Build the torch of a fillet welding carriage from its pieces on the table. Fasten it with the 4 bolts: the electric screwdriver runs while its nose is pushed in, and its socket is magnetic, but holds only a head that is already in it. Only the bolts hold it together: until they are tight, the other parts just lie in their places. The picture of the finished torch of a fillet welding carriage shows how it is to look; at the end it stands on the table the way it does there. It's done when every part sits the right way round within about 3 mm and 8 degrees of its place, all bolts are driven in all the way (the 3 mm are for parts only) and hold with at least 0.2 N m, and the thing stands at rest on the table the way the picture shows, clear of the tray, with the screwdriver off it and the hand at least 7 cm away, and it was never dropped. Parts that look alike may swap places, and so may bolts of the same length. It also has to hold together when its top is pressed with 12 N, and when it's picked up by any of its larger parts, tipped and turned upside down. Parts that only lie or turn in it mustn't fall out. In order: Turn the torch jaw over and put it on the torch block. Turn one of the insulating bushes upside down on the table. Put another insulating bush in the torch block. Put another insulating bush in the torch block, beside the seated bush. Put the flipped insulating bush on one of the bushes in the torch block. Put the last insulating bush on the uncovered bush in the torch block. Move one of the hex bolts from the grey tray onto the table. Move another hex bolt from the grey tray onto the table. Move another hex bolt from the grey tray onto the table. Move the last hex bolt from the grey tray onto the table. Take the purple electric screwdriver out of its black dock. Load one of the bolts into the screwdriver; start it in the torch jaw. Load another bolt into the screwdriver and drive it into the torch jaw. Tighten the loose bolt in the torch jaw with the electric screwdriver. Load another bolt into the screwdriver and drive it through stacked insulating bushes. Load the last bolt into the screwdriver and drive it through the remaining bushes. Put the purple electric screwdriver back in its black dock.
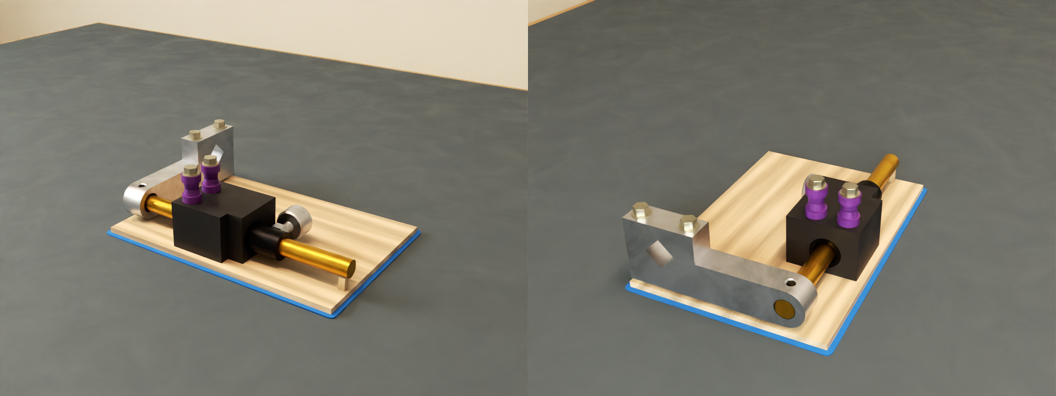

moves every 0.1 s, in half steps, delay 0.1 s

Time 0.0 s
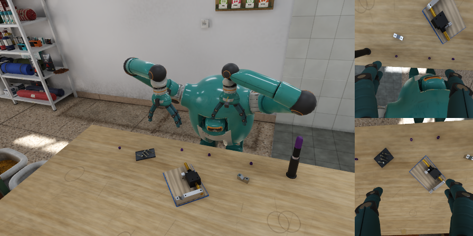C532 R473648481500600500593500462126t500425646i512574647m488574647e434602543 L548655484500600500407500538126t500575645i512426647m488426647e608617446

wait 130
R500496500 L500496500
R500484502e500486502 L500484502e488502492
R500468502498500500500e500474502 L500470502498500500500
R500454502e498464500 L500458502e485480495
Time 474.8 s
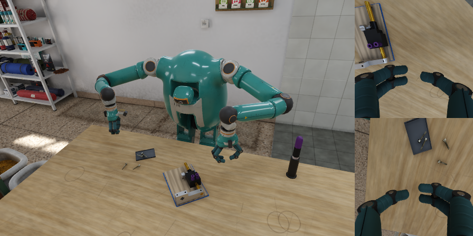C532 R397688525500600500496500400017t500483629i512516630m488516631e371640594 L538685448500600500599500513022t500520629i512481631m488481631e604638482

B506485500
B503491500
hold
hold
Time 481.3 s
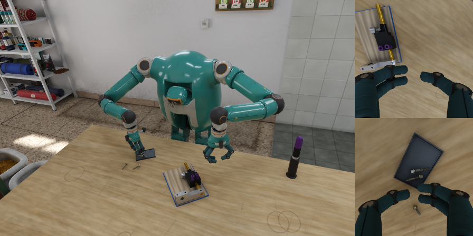C532 R424717511499600500568501427014t500484630i512515630m488515630e377662569 L531685449500600500599500513022t500520629i512481631m488481631e596638483

hold
hold
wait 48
R506502510499496498500
R517504521499492498500
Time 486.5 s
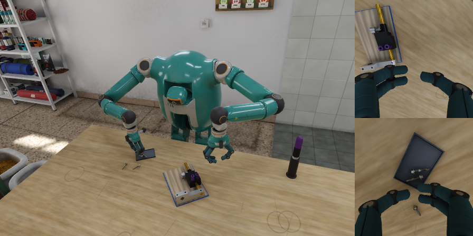C532 R424717512500600500569500428014t500484630i512515630m488515630e377663570 L531685448500600500599500513022t500520629i512481631m488481631e596638483

R524508527500488500500
R527510528500488500500
R519514520500492500500
R508518508
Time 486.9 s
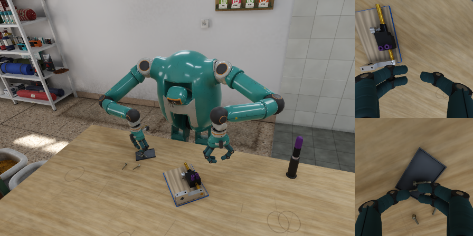C532 R429719517500600500574500433014t500484630i512515630m488515630e377664571 L531685449500600500599500513022t500520629i512481631m488481631e596638483

R502520499
R500522500
R500520500
R500516500
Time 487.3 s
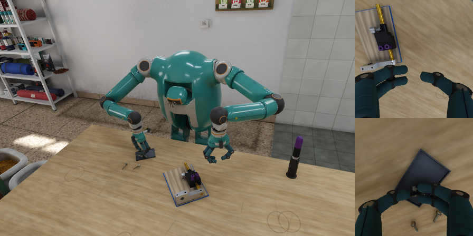C532 R429723517500600500575500433014t500484630i512515630m488515630e378666572 L531685448500600500599500513022t500520629i512481631m488481631e596638483

R500510500
R500506500
R500504500
hold
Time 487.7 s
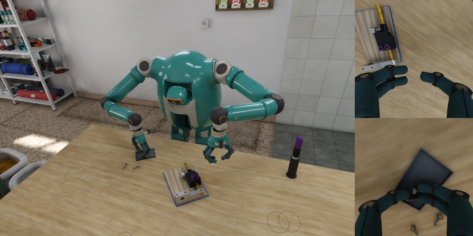C532 R429725517500600500575500433014t500484630i512515630m488515630e379667572 L531685449500600500599500513022t500520629i512481631m488481631e596638483

hold
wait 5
R500504500
R500508500
R503508501
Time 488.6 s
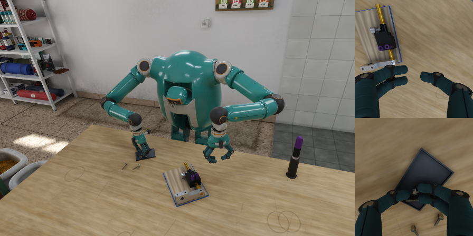C532 R429725517500600500575500433014t500484630i512515630m488515630e379667572 L531685449500600500599500513022t500520629i512481631m488481631e596638483

R503506501
R500506500
R500506500
R502504499
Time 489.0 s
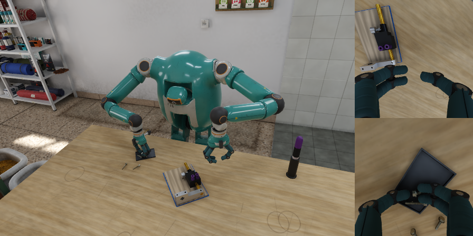C532 R430727517500600500575500433014t500484630i512515630m488515630e379668573 L531685449500600500599500513022t500520629i512481631m488481631e596638483

R502504499
R500504500
R500506500
R500506500
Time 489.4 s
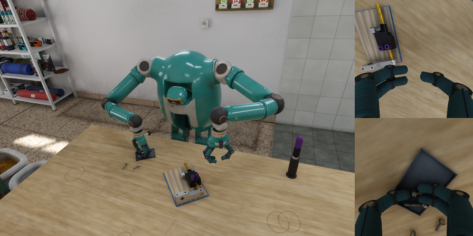C532 R430728517500600500575500433013t500484629i512515630m488515630e379668573 L531685449500600500599500513022t500520629i512481631m488481631e596638483

R500500500
hold
hold
hold
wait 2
